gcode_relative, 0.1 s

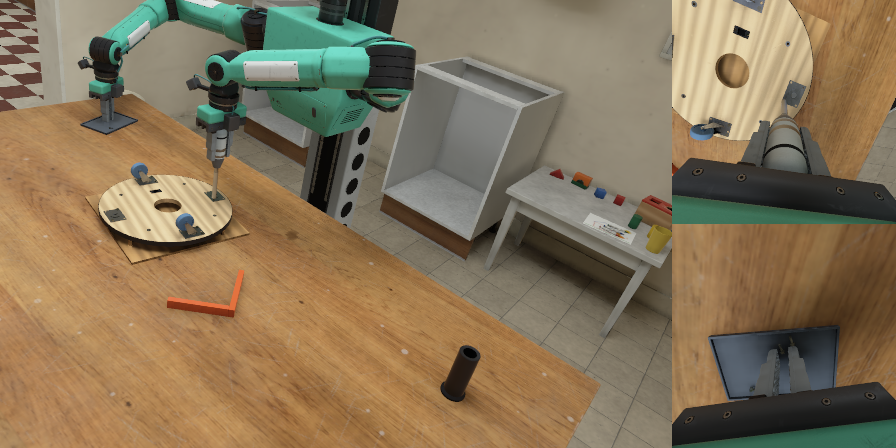R 450 -496 15, 0 0 -100, -90 -43 0, 12. L 511 100 169, 0 -1 -100, -100 0 0, 35. Base. Camera 1305 999 752, -71 -47 -52, -63 75 19

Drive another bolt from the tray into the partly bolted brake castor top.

T1 G91 G1 X0.1 Y-0.1 Z0.3 A0.0 B0.0 C0.0 S0.0
T2 G91 G1 X0.0 Y0.0 Z0.0 A0.0 B0.0 C0.0 S0.1
